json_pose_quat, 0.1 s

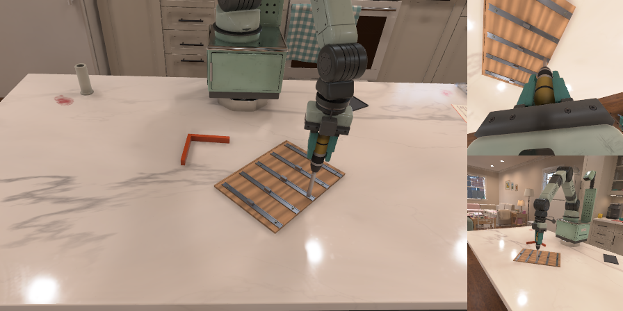R 521 149 152, 2 -1 -100, 22 98 0, 31. Camera 1155 -93 649, -78 5 -62, 3 100 4
{"arm": {"position": [0.521, 0.149, 0.152], "rotation": [0.012, 0.109, 0.994, -0.002], "gripper": 0.031}}

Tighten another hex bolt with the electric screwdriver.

{"arm": {"position": [0.515, 0.145, 0.150], "rotation": [0.022, 0.109, 0.994, 0.010], "gripper": 0.000}}
